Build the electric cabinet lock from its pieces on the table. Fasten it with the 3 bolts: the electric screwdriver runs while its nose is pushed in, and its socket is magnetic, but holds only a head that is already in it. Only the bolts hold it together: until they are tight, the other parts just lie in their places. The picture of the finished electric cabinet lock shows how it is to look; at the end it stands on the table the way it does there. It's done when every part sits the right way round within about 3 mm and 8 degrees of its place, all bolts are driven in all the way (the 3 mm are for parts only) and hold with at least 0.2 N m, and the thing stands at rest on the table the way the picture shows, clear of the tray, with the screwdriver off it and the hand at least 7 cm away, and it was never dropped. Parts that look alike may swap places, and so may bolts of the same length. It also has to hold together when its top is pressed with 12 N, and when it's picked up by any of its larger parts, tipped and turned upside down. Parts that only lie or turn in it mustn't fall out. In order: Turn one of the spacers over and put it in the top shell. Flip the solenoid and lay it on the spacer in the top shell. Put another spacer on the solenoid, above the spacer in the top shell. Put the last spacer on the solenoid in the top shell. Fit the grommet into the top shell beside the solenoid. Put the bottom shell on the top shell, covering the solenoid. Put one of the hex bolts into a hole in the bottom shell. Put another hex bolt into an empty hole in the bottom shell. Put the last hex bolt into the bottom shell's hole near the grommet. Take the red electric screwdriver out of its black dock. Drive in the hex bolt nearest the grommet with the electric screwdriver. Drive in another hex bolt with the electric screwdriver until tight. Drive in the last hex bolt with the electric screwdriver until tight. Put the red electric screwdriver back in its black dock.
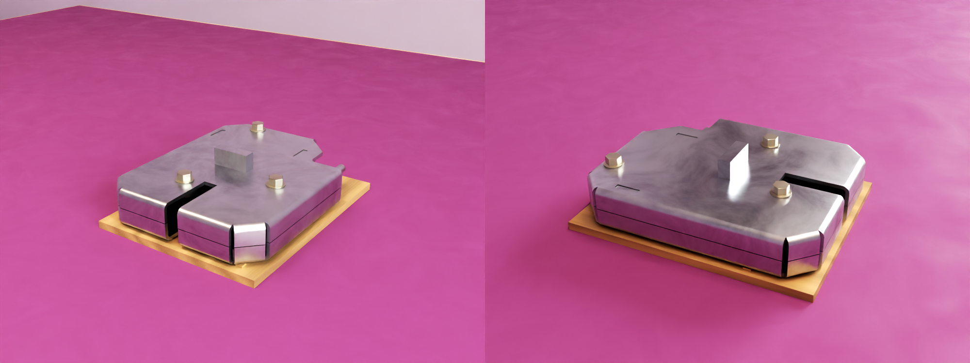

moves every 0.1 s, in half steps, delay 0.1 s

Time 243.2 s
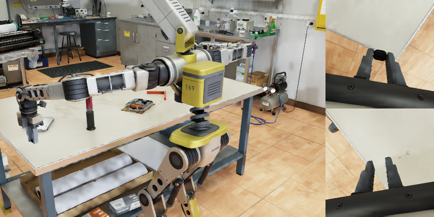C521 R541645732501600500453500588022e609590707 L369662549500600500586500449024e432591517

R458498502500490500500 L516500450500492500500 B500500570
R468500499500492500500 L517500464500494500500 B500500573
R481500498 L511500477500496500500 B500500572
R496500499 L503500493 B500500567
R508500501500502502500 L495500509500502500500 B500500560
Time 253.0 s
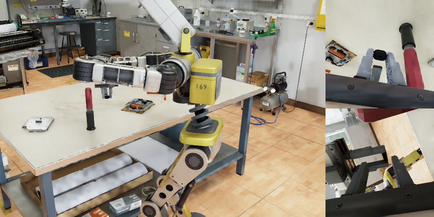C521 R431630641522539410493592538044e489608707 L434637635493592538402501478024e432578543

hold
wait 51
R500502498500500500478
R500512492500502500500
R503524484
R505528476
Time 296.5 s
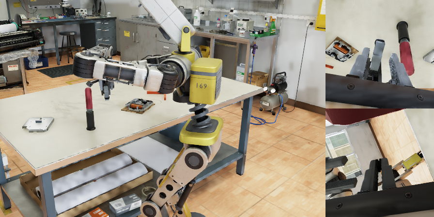C521 R434638633521538410493592538009e490612706 L435625630493593537403501478038e433572537

R512518533518508497500 L490514467492500498500e505498482
R521528553530514498500 L483524449488500497500
R530538572540518498500 L476532435484500497500
R533540582544520496500 L472536428480500497500
R533538584544520496500 L470536426480500497500
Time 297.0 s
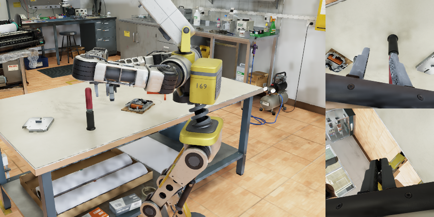C521 R439645646512560421500580560009e498607715 L430630617495596527403501478038e434573531

R533538584544520496500 L470536424480500495500
R533540584546520495500 L472536422480500495500e512506467
R535540586546520495500e543464526 L474536422480500497500
R539538588546520497500 L472536424480500497500
R539536588546520497500 L476534433482500497500
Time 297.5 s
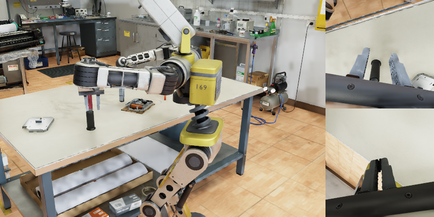C521 R450656672501589455519544588009e514596726 L422641595499600508402501478038e438578521

R539538588546520497500 L485526447486500497500
R537538588546520497500 L492514467490500499500
R535538588544520494500 L497506486
R528538572536516496500
R519542549524510497500 L500500500
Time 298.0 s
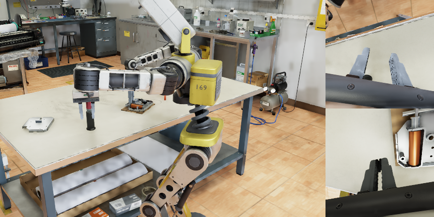C521 R459666693499600491536508593009e522594728 L419645587500600500402500478038e439579518

R511542525514506499500
R502538508
R498524500
R500510498
hold
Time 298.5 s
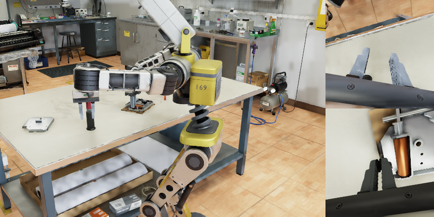C521 R461674698500600500539500592009e522597728 L419645587500600500402500478038e439579518

R500500500
hold
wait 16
R500502504
R500506508
R499508510500502500500
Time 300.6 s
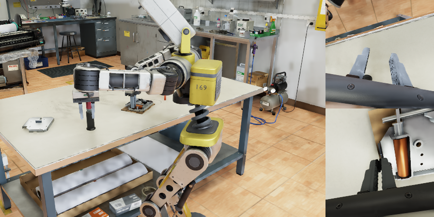C521 R460675698500600500539500592009e522597728 L419645587500600500402500478038e439579518

R500506508
R500504506
R500504504
R500504502
R500506500
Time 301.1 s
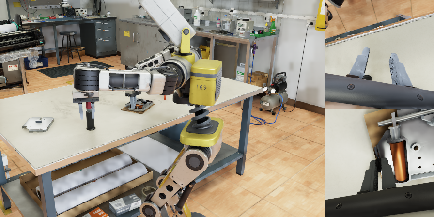C521 R460676700500600500540500592009e522597728 L419645587500600500402500478038e439579518

R500508498
R500510500
R502510500
R502510500
R502500500
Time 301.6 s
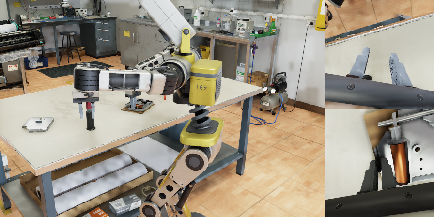C521 R460678700499600500540500592009e522598728 L419645587500600500402500478038e439579518

hold
hold
hold
R500500500
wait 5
R502500500
hold
R502502498
hold
hold
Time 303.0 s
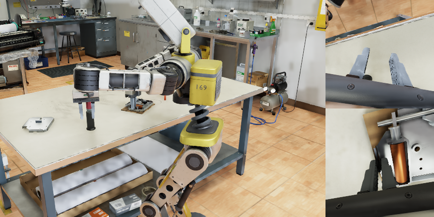C521 R460678700500600501540500592009e522598728 L419645587500600500402500478038e439579518

R500504496
hold
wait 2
R498502494498500500500
R500504496
hold
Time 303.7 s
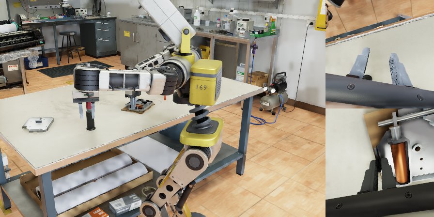C521 R460678699500600500540500592009e522598728 L419645587500600500402500478038e439579518

R502504500
R502506502
hold
R502508504
R502510504
R502512504
hold
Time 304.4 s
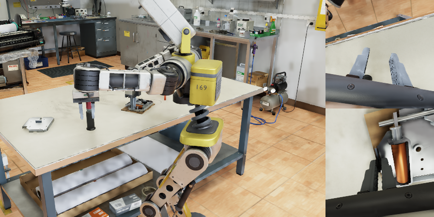C521 R460678700499600500540501592009e522598728 L419645587500600500402500478038e439579518

R502514504
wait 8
R502506502
R504498502500500498500
R502490500
R500482498
R498486498
hold
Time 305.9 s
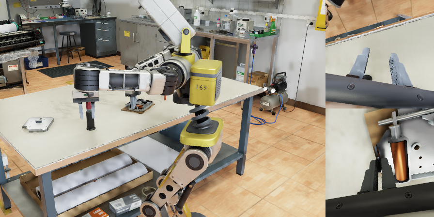C521 R461676699500600500540500592009e522597728 L419645587500600500402500478038e439579518

hold
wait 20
R498504500
R498506500
R500508500
R500508502
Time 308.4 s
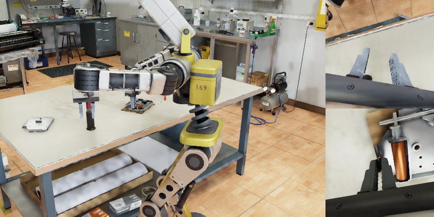C521 R460676699500600500540500592009e522598728 L419645587500600500402500478038e439579518

R500510500
R500510500
R500510500
R500510500
R500500500
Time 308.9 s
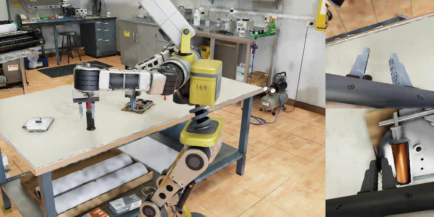C521 R460678699500600500540500592009e522598728 L419645587500600500402500478038e439579518

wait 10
R500502500
hold
R502502502
hold
hold
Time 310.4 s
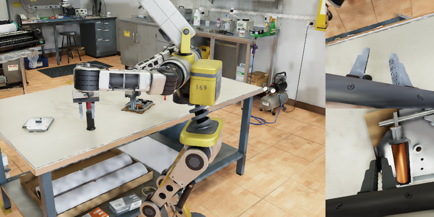C521 R460678699500600499540501592009e522598728 L419645587500600500402500478038e439579518

R502502504
hold
R504502504
hold
R502504502
R500504500
R500506498
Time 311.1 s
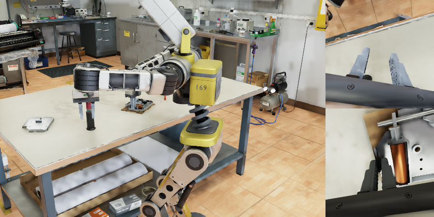C521 R460678700500600499540501592009e522598728 L419645587500600500402500478038e439579518

hold
R500508498
R500510496
R500512496
R500514496
hold
R500516498
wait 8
R500512498
R500504498
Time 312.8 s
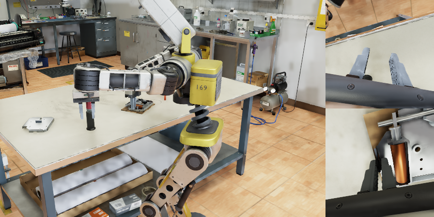C521 R460678700500600500540500592009e522598728 L419645587500600500402500478038e439579518

R500494496
R500486496500500500500
R500484498
hold
hold
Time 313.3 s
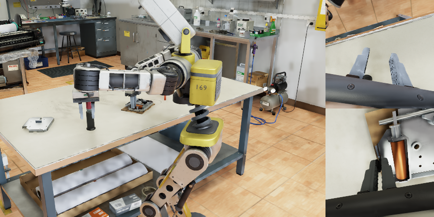C521 R461675699500600500540500592009e522598728 L419645587500600500402500478038e439579518

hold
hold
R500500500
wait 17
R500502502
R500504502
R502506500
R500506500
R500508500
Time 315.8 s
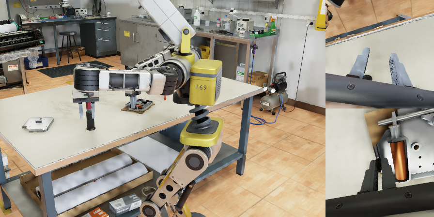C521 R461676699500600500540500592009e522598728 L419645587500600500402500478038e439579518

R500510500
R500510498
R500500500
hold
hold
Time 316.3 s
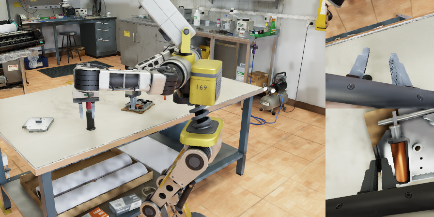C521 R461677700500600500540500592009e522598728 L419645587500600500402500478038e439579518

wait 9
R500502500
hold
R498502498
R498502496
R498504496
hold
R500502498
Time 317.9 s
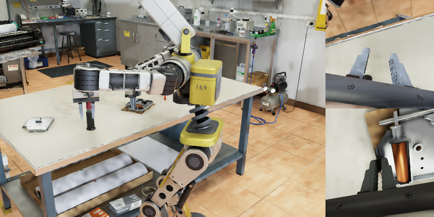C521 R460678699500600500540500592009e522599728 L419645587500600500402500478038e439579518

R498500496
hold
R498502496
R498502498
R498504500
R500504500
R500504500
R500506500
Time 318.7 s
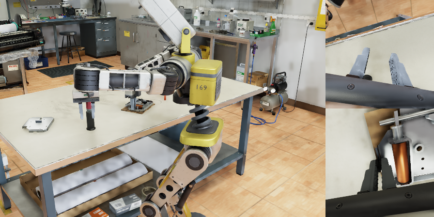C521 R460678699500600500540500592009e522599728 L419645587500600500402500478038e439579518

hold
R500508500
hold
R502506498
hold
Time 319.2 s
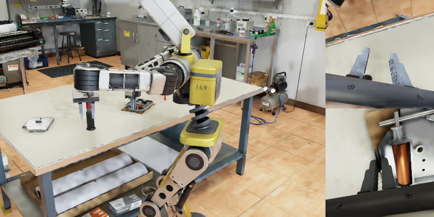C521 R460679699500600500540500592009e522599728 L419645587500600500402500478038e439579518

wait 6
R502504498500500498514
R502504498500500498507
hold
hold
hold
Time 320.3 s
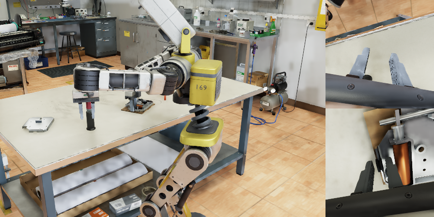C521 R461680699501600500540500592023e521599728 L419645587500600500402500478038e439579518

hold
hold
hold
R500496500
R502482500
R502466500
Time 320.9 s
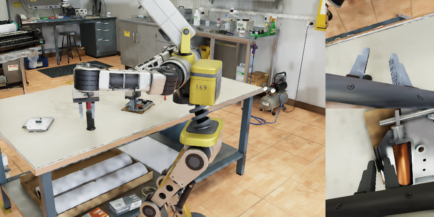C521 R461679699501600500540499592016e522599728 L419645587500600500402500478038e439579518

R502446500
R502430500
R502432500
R500448502
R498470502
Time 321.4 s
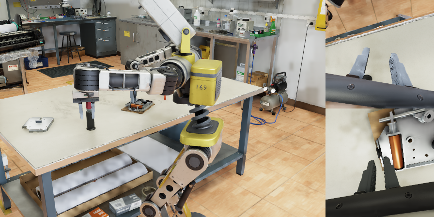C521 R461663699500600500540500592016e525594729 L419645587500600500402500478038e439579518

hold
hold
hold
hold
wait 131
R506496496
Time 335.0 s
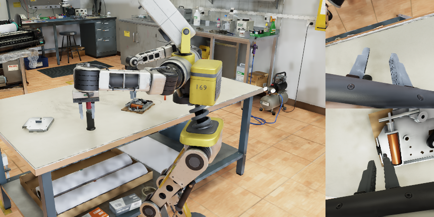C521 R461661699501600500540500592016e525593729 L419645587500600500402500478038e439579518

R517484483
R528470470
R535460456
R539454446
R543452444
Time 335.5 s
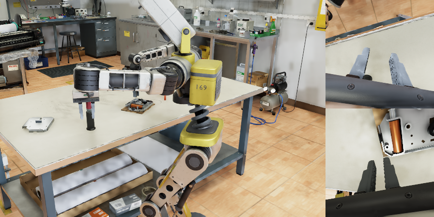C521 R467654691500600500540500592016e528591730 L419645587500600500402500478038e439579518

R545456448500500500500e508480500
R538464458
R528474470
R513488487
hold
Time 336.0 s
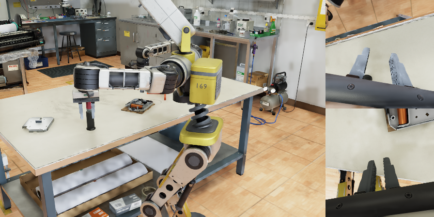C521 R477644680500600501540500592016e529588730 L419645587500600500402500478038e439578518

R500500500
hold
hold
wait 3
L500500498 B500500503
R494500496500498500500 L500500492500498500500 B500500511
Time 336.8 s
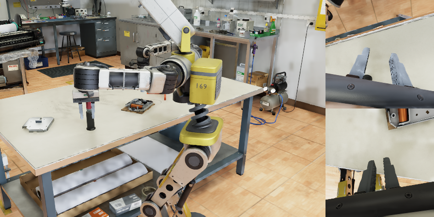C521 R477644680500600500540500592016e529588730 L419645586500600500403500477038e439578518

R488500491500494500500 L503500482500496500500 B500500520
R483500485500492500500 L504500474500494500500 B500500529
R479500482500492500500 L505500470500492500500 B500500537
R480500482500494500500 L505500470500492500500 B500500545
R482500483500494500500 L508500471500492500500 B500500553
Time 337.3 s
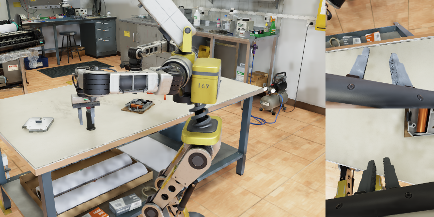C521 R465644670500600500525500597016e513588728 L423645569500600500407500463038e449579506

R483500483500492500500 L509500471500494500500 B500500559
R486500482502494502500 L510500476500494500500 B500500565
R488500482501494502500 L510500480500494500500 B500500570
R490500484500494500500 L510500482500494500500 B500500575
R492500486 L510500485500496500500 B500500578
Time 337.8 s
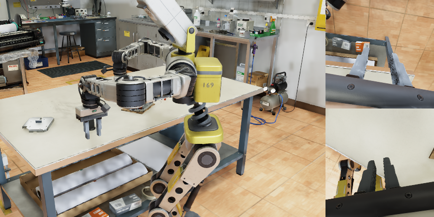C521 R447644646499600501495499600016e478588715 L437645537499600500423500437038e479580484

R496498489500496500500 L509500486 B500500580
R497498494 L507500492500498500500 B500500581
R498500496 L505500496 B500500581
R500500497 B500500580
B500500578
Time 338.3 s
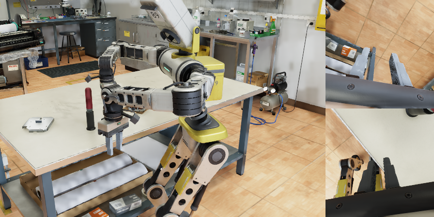C521 R436644612499600501460499592016e438588684 L466645506499600500450500413038e528581470

R500500503 L496500502 B500500576
R500500506 L493500504 B500500572
R501500510500502500500 L490500506499502498500 B500500567
R500500513500504500500 L488500507499504498500 B500500561
R497500517500506500500 L484500509500504500500 B500500555
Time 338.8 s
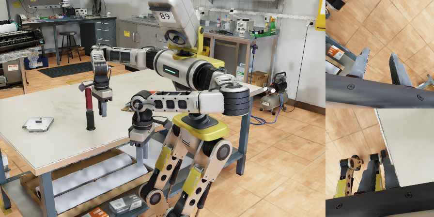C521 R436644589499600501440499580016e422588662 L489645493500600499471499404038e555580472

R497500518500506500500 L479500508500506500500 B500500548
R499500522500506500500 L477500508500506500500 B500500540
R496500522500506500500 L475500509500506500500 B500500532
R494500525500506500500 L474500511500506500500 B500500524
R494500525500508500500 L472500511500508500500e469490499 B500500515
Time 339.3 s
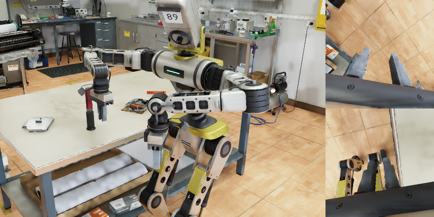C521 R437644579499600500432499573016e414588647 L500645489500600499481499402038e570580477

R494500527500508500500 L469500509500508500500 B501500506
R496500526500508500500 L471498508500508500500 B508500501
R496502521500506500500 L477500508500506500500 B521500499
R496502511500504500500 L484502503500504500500 B536500499
R496502502 B548500500
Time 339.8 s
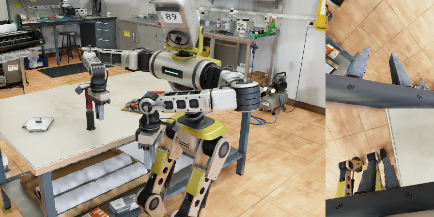C521 R431644579499600500436499577016e410588647 L489645485500600499476499403038e559579471

L496502500 B556500500
B558500500
B556500500
B549500500
B538500500
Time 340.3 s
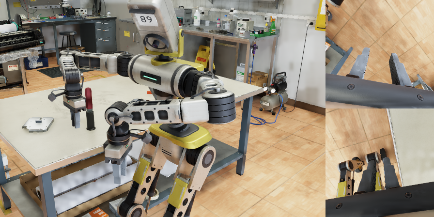C521 R409644557499600500436499577016e388588626 L467645464500600500476500403038e537579450

B524500500
L503498501 B510500499
R501498508 L499498503 B501500491
R501498517500504500500 L488498507500504500500 B498500480
R497500523500508500500 L474498511500508500500 B499500476
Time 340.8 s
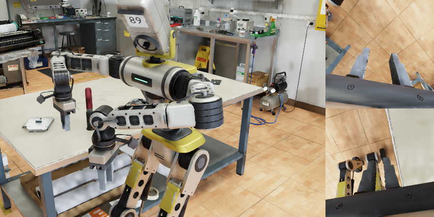C521 R405644555499600500438499578016e384588623 L460645460500600500474500403038e531579446

L481500507 B500500485
R500500496500498500500 L504500498500498500500
R504500480500494500500 L521502489501494502500
R502500481500494500500 L520500490
R500500491 L511500495500498500500
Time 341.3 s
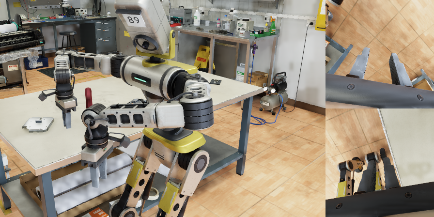C521 R404644559499600500441499580016e387588629 L456645462499600500470500405038e526579445

R500500496
hold
R500500500
hold
hold
